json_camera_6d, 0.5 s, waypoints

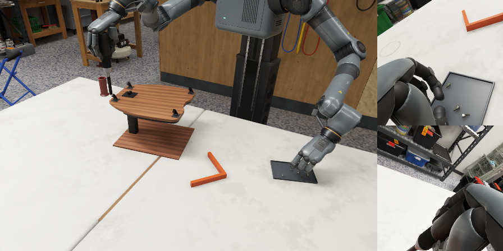R -277 -235 876, -7 87 49, -81 24 -54, 17, tips 8 28 122, 25 63 124, 6 61 124, -14 43 56. L 384 144 927, -17 72 67, 73 -36 58, 0, tips 17 -35 107, 25 -58 108, 6 -44 75, -13 -40 66. Base. Camera 1406, 2 -84 -54
{"right": {"position": [-0.277, -0.235, 0.876], "rotation": [0.588, 0.432, -0.684, -0.806, 0.241, -0.540], "gripper": 0.017, "thumb": [0.008, 0.028, 0.122], "index": [0.025, 0.063, 0.124], "middle": [0.006, 0.061, 0.124], "ring": [-0.014, 0.043, 0.056]}, "left": {"position": [0.384, 0.144, 0.927], "rotation": [-0.657, -0.587, 0.472, 0.735, -0.360, 0.575], "gripper": 0.000, "thumb": [0.017, -0.035, 0.107], "index": [0.025, -0.058, 0.108], "middle": [0.006, -0.044, 0.075], "ring": [-0.013, -0.040, 0.066]}, "base": [0.000, 0.000, 0.000]}

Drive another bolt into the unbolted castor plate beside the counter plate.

{"right": {"position": [-0.276, -0.237, 0.875], "rotation": [0.588, 0.431, -0.684, -0.806, 0.241, -0.541], "gripper": 0.003, "thumb": [0.018, 0.062, 0.108], "index": [0.023, 0.044, 0.116], "middle": [0.006, 0.045, 0.116], "ring": [-0.013, 0.043, 0.056]}, "left": {"position": [0.385, 0.145, 0.928], "rotation": [-0.673, -0.578, 0.462, 0.723, -0.384, 0.574], "gripper": 0.000, "thumb": [0.018, -0.035, 0.107], "index": [0.025, -0.059, 0.108], "middle": [0.006, -0.044, 0.075], "ring": [-0.013, -0.040, 0.066]}, "base": [0.000, 0.000, 0.000]}
